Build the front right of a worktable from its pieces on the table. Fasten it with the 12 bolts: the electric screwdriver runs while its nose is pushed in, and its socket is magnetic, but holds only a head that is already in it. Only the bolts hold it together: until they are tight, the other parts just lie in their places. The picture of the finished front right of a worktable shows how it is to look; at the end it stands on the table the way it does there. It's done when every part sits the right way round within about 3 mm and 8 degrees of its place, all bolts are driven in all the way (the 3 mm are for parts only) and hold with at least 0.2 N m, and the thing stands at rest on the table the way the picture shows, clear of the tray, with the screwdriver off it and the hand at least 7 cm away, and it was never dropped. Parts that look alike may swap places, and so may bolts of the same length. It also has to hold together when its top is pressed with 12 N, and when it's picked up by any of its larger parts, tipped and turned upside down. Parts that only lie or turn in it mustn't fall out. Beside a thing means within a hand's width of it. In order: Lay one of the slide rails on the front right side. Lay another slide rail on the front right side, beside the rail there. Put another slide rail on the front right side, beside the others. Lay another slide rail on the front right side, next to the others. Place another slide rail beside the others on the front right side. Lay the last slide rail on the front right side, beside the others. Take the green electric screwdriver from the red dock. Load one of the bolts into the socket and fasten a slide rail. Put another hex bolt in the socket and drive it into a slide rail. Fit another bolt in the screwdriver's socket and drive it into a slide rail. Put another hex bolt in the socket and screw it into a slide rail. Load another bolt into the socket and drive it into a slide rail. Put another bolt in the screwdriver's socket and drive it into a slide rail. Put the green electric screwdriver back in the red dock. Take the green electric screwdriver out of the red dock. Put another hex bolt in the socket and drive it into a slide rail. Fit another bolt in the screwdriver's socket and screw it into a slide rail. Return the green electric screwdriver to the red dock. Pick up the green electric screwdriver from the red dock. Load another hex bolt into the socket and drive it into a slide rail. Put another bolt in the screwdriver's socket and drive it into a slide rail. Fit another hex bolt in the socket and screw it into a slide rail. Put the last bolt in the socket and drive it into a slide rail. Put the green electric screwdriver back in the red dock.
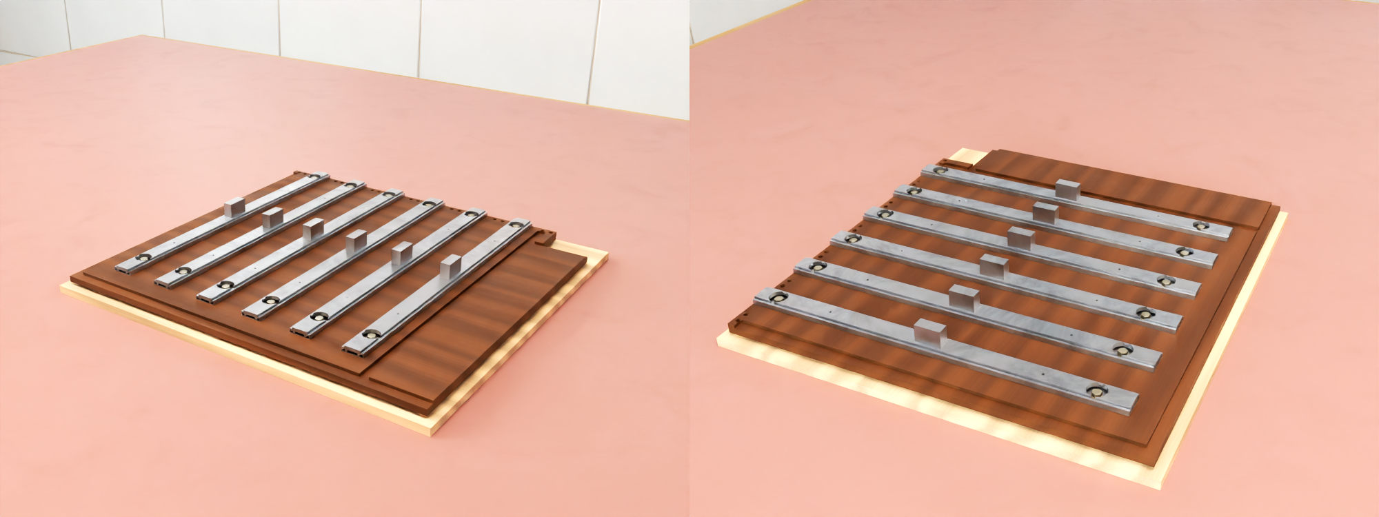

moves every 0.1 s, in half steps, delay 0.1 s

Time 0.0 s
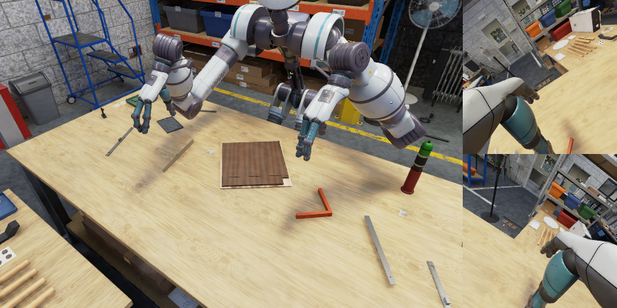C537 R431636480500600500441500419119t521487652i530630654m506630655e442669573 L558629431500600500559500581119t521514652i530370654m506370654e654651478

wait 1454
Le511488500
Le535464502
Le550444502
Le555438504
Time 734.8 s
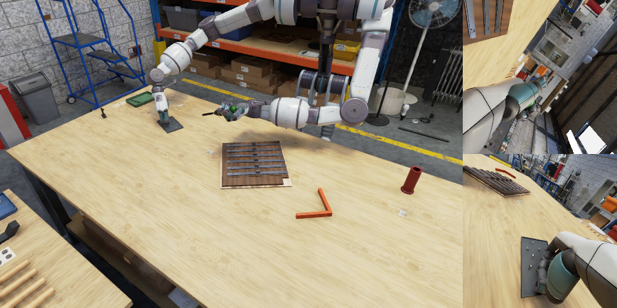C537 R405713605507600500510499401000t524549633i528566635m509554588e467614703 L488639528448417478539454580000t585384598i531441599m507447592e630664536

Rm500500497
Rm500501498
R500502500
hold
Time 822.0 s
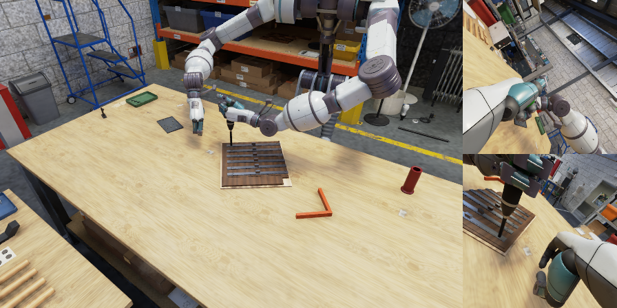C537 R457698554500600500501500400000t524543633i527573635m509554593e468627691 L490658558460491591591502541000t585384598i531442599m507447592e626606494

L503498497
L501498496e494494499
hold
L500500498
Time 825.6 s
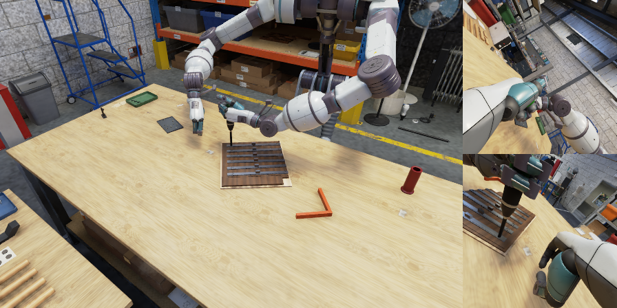C537 R457698554500600500501500400000t524543633i527573635m509554593e468627691 L490658558459491591591502541000t585384598i531441599m507447592e626606494

hold
hold
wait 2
L502502498
L503498495
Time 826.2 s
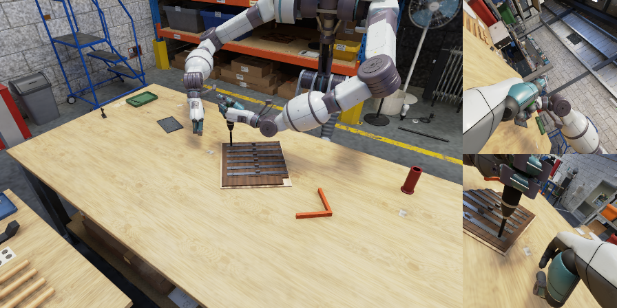C537 R457698554500600500501500400000t524543633i527573635m509554593e468627691 L490658558460491591591502541000t585384598i531442599m507448591e626606494

L503496495
L502496498
hold
L500500498
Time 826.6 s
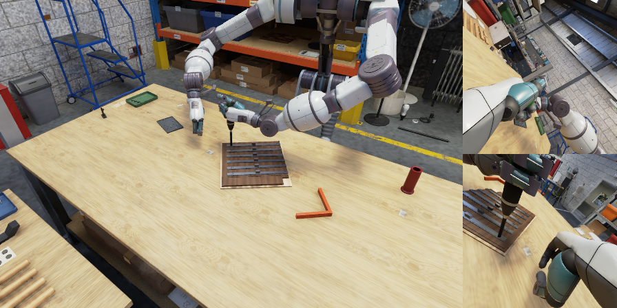C537 R457698553500600500501500400000t524543633i527573635m509554593e468627691 L490657558460490591591501541000t585384598i531442599m507448592e626605493

hold
hold
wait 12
L500502502
L499504504
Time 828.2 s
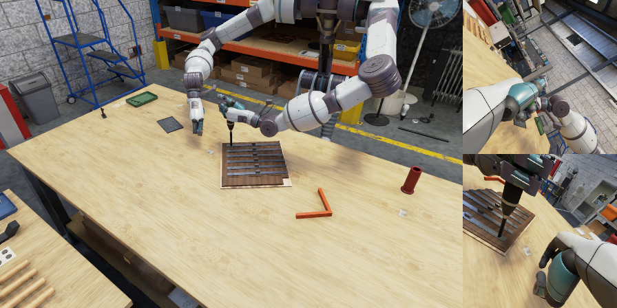C537 R457698553500600500501500400000t524543633i527573635m509554593e468627691 L490657557460490591591501541000t585384598i531442599m507448592e626605494

L499506504
L498508502
L500508502
hold
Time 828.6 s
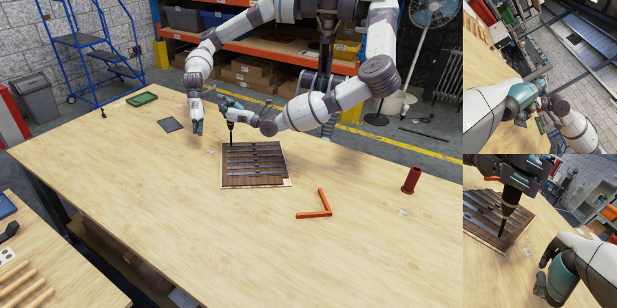C537 R457698553500600500501500400000t524543633i527573635m509554593e468627691 L490658558460491591591502541000t585384598i531442599m507448592e626606494

L500506500
L500506500
L502502500
L503496497
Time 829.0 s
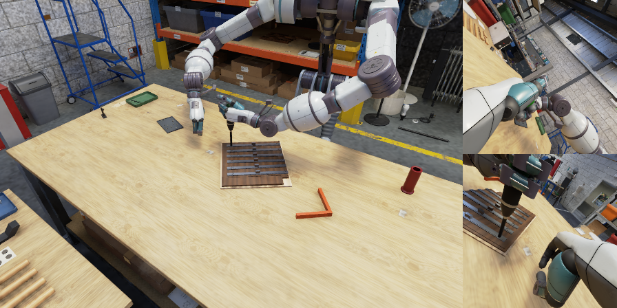C537 R457698554500600500501500400000t524543633i527573635m509554593e468627691 L490658558459491591591502541000t585384598i531442599m507448591e626606494

L503492495
L501494496
L500494498
L500492500
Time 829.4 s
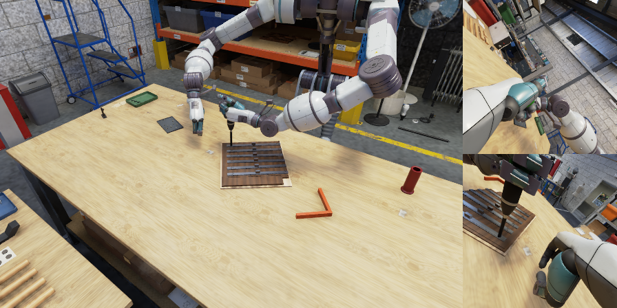C537 R457698553500600500501500400000t524543633i527573635m509554593e468627691 L491657557460490591591501541000t585384598i531442599m507448591e627606493

L500490500
L498490500
L498494500
hold
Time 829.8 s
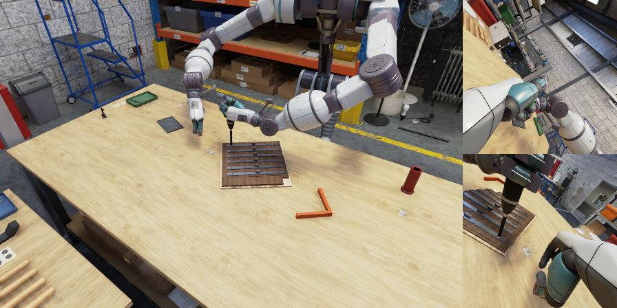C537 R457698553500600500501500400000t524543633i527573635m509554593e468627691 L490656557460489591591501541000t585384598i531442599m507448591e627605493

hold
hold
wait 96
R492498508502506500500 L502486500
R480498519503514497500 L504470499500500500500
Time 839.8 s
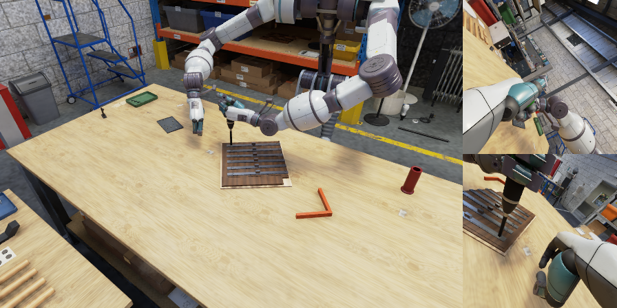C537 R457698553500600500501500400000t524543633i527573635m509554593e468627691 L490656557460489591591501541000t585384598i531442599m507448591e627605493

R465502534503526497500 L502460491509492504500
R452508550507538496500 L500464480520482508500
R438508561509546496500 L502478471531474512500
R426502565507550496500 L501482467538470516500e541598530
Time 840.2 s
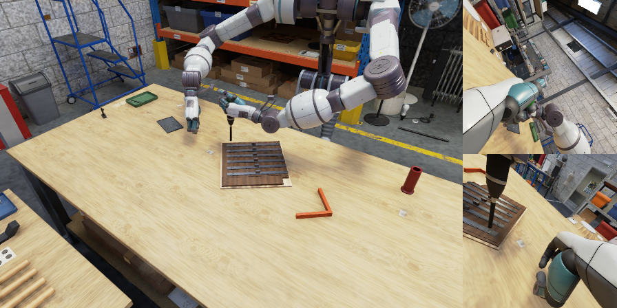C537 R450699561503600503483503402000t524543633i527573635m509554593e469624695 L490649555455481587589500546000t585384598i531442599m507448591e632608493

R425502570506550499500 L501490467541468518500
R425502570504552499500 L497490468543466517500
R423500570502552502500 L495490470543466517500e515600556
R421498571500550502500 L494490471543466517500
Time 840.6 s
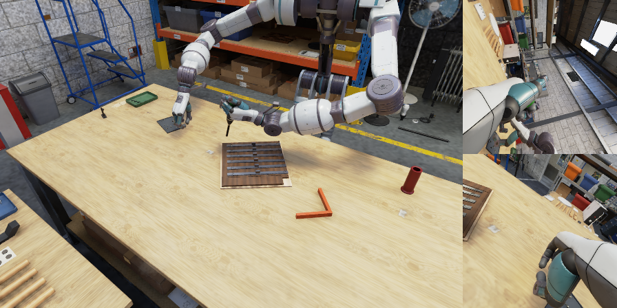C537 R434699575507600505448508415000t524543633i527573635m509554593e470619704 L490645546441453566576494564000t585383598i531442598m507448591e639628500

R419498569499550504500 L491488469543464517500
R421500567497550505500 L489490470545464517500e485582569
R424506564493548506500 L491490469545466517500
R427510561490546508500 L494486471543466519500
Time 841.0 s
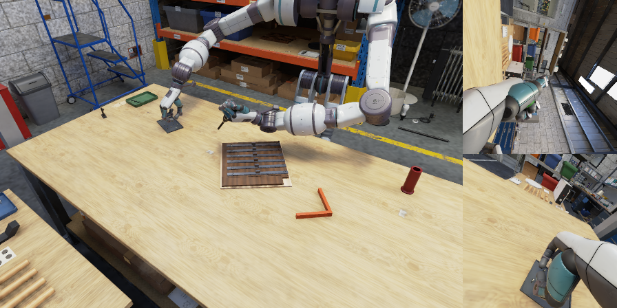C537 R417699590508600501420506440000t524543633i527573635m509554593e474620711 L488642537436430532560480577000t585383598i531442598m507448591e639646513

R441526550493538508500 L496488472543466517500
R460542533495524507500 L494488475540468516500
R481546515499512504500 L493490479534474513500
R497542503 L493494485527480510500
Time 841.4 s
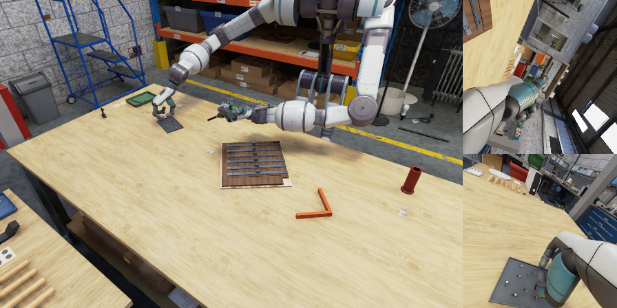C537 R404703600503600493407500463000t524543633i527573635m509554593e482629713 L487639529442418495545463581000t585383598i531442598m507448591e634659527

R502524498 L494494493516488507500
R502510500 Le488504511
L500496502504498501500
R502500500
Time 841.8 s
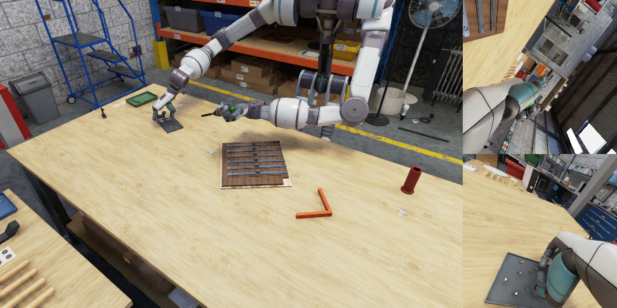C537 R403709600502600493406500465000t524543633i527573635m509554593e483633712 L487638527448417480539456581000t585383598i531442598m507448591e629662534

hold
hold
hold
hold
hold
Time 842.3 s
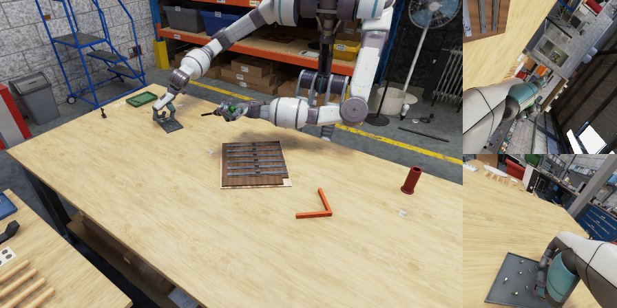C537 R404710600502600493406500465000t524543633i527573635m509554593e484633712 L487638527448417479539455580000t585383598i531442598m507448591e629663534

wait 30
R499500494500498500500
R496504480500492500500
R494506475500490500500
R495506485498488500500 L500498498
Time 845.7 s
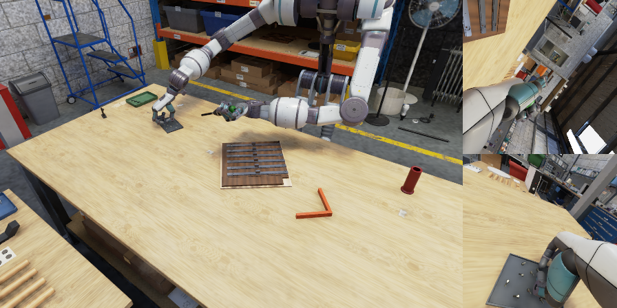C537 R403710598502600494408500461000t524543633i527573635m509554593e483633711 L487638527448417479539455580000t585383598i531442598m507448591e629663534

R500506498498490500500t500502500i500499500
R500506502
R500504502
R500502500500500500500
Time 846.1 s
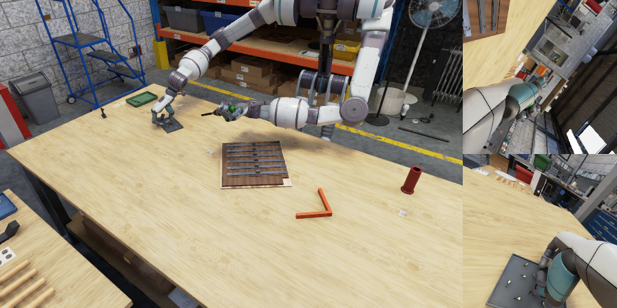C537 R403712597502600493410499457000t524544633i527572635m509554593e481632710 L487638527448417479539455580000t585383598i531442598m507448591e629663534

R500500500500494500500
R502500500500482500500
R502500502500470500500
R503500503500466500500
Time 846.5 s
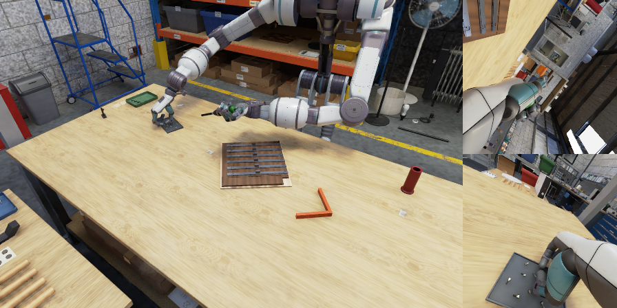C537 R403712596503600493414499449000t524545633i527572635m509554593e480630710 L487638527448417479539455580000t585383598i531442598m507448591e629663534

R501498504500466500500e464434504
R501498504500468500500
R500496502500468498500 L500498500
R502500502500466498500
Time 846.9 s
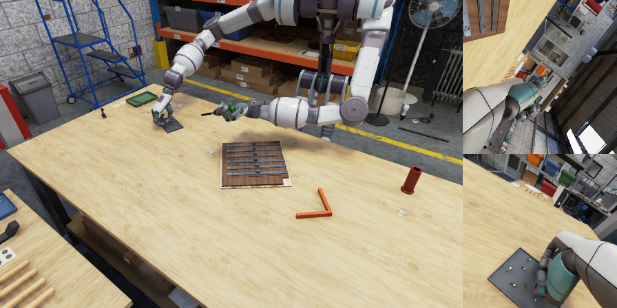C537 R403711597504600495429499429000t524545633i527572635m509554593e473617711 L487638527448417479539455580000t585383598i531442598m507448591e629662534

R500498500498466498500
R501500504500468498500
R501498506500468498500
R501498504500468500500
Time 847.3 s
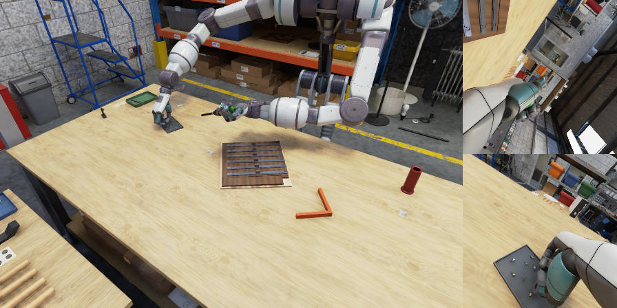C537 R404711598505600496449499414000t524545633i527572635m509554593e467606709 L487638527448417479539455580000t585383598i531442598m507448591e629662534

R501500504500466500500
R500500502500466498500
R500498502500468498500
R502500502500468500500
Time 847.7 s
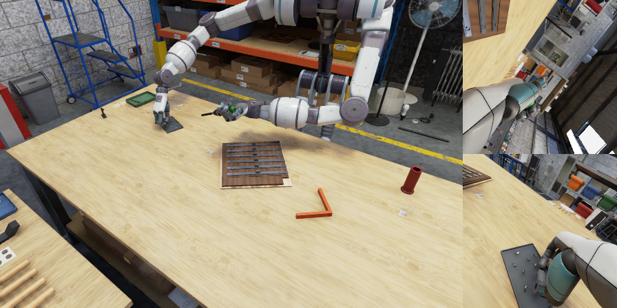C537 R404711598506600497471499404000t524545633i527572635m509554593e468610707 L487638527448417479539455580000t585383598i531442598m507448591e629662534

R502500502500466500500
R499498504500466500500
R499500504500472498500
R500500502500480498500
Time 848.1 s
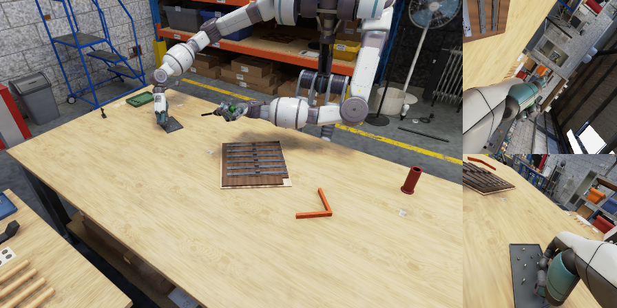C537 R404711599506600498495499400000t524545633i527572635m509554593e469618704 L487638527448417479539455580000t585383598i531442598m507448591e629662534

R502500500500488500500
R500498500
R496494501502504500500t500498500i500501500
R491492504502514500500e494478510
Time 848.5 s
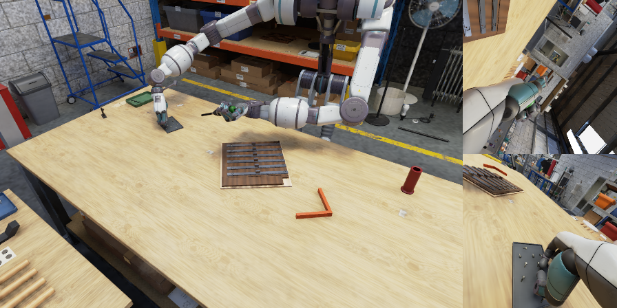C537 R404711599507600499502498400000t524545633i527572635m509554593e469620701 L487638527448417479539455580000t585383598i531442598m507448591e629662534

R485490507500522500500
R484492510500526500500
R487494507500522500500
R495496503
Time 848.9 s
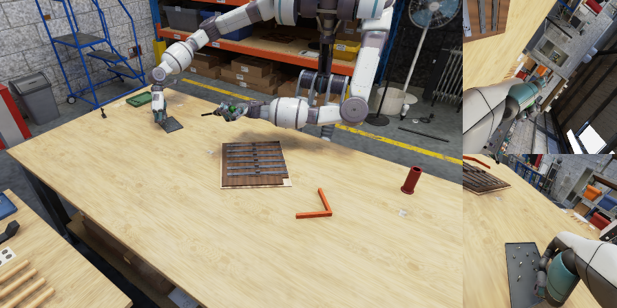C537 R401709601507600498486499401000t524543633i527573635m509554593e468615704 L487638527448417479539455580000t585383598i531442598m507448591e629663534

L500498500502500500500
hold
hold
hold
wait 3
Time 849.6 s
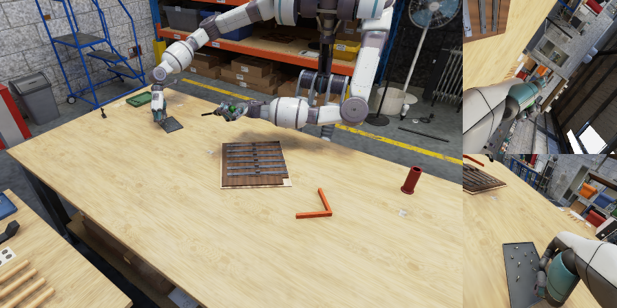C537 R400709601507600498484499401000t524543633i527573635m509554593e468614705 L487638527448418479539455580000t585383598i531442598m507448591e629663534

hold
R500500500
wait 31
R502500500
R505504497
R507506496
R509506496
R507506496 Lm500499496
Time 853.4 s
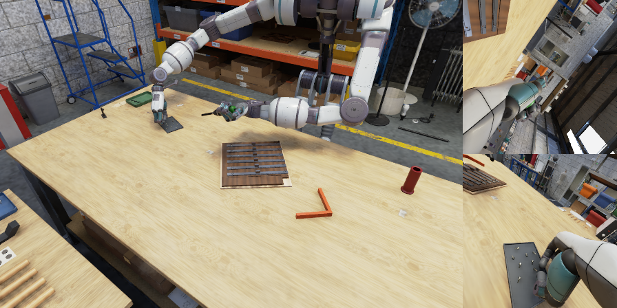C537 R401710600507600498484499401000t524543633i527573635m509554593e468615705 L487638527448418479539455580000t585383598i531442598m507448591e629663534

R506510499
R502512500
R502510500
R502508500
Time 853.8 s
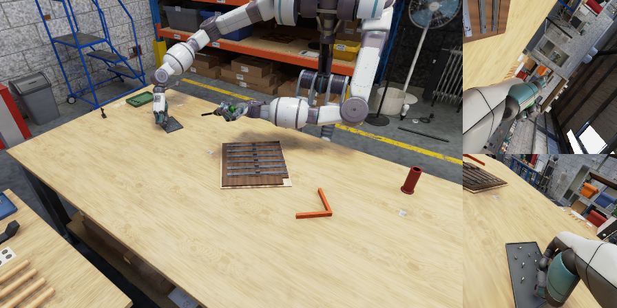C537 R403712600507600498484499401000t524543633i527573635m509554593e469616705 L487638527448418479539455580000t585383598i531442598m507448591e629663534

R500508500
R500500500t500500501i499501501
hold
hold
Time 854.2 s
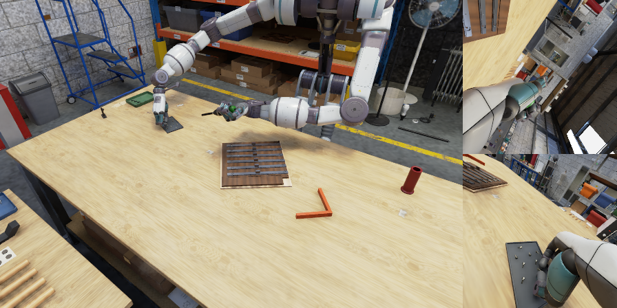C537 R403713600507600498484499401000t524543633i527573635m509554593e469617704 L487638527448417479539455580000t585383598i531442598m507448591e629663534

hold
Ri500502500
hold
hold
hold
Ri500499500
hold
hold
hold
Rt500499500
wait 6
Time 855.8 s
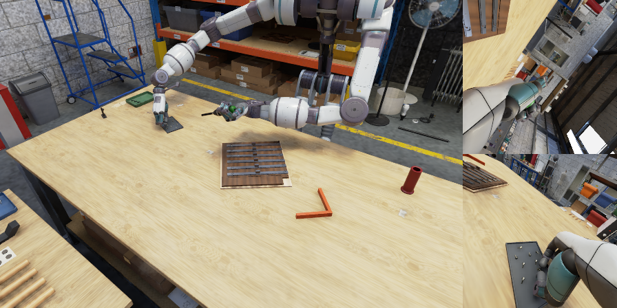C537 R403712600507600498484499401001t524543633i527573636m509554593e469617704 L487638527448417479539455580000t585383598i531442598m507448591e629663534

hold
hold
hold
hold
hold
hold
Rt500500501i500500501
Ri499500501
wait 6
Rt500502500i500497500
Rt500505500i501495500
Ri501495500
Rt500504500i501495500
Rt500504500i500496500
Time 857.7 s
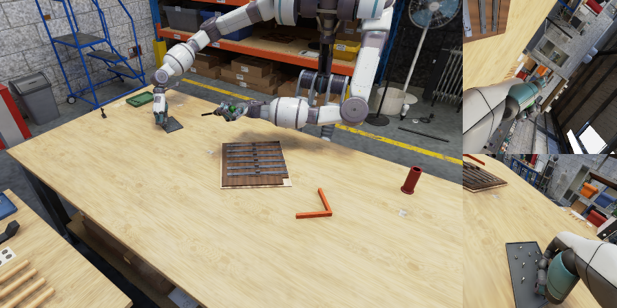C537 R403712600507600498484499401000t524547633i528568635m509554593e469617704 L487638527448417479539455580000t585383598i531442598m507448591e629663534

R500504502t500504500
Rt500501499i500498499
Rt500502498i500497498m500500496
R500502500
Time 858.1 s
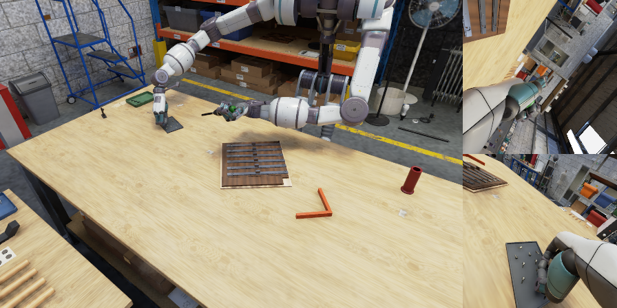C537 R403712600507600498484499401000t524549633i528566635m509554592e469617705 L487638527448417479539455580000t585383598i531442598m507448591e629663534

R500502500m500500496
Rm500500496
Ri500498500m500500496
Rm500500496
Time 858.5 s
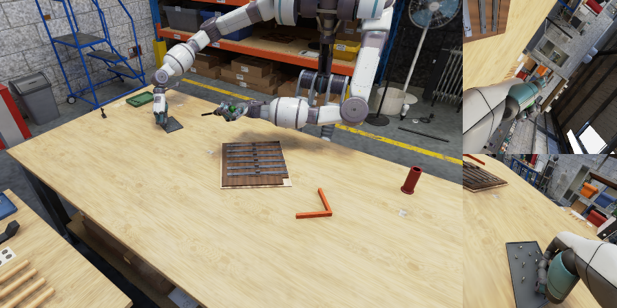C537 R403713600507600498484499401000t524549633i528565635m509555587e469617705 L487638527448417479539455580000t585383598i531442598m507448591e629663534

hold
hold
Re527550502
hold
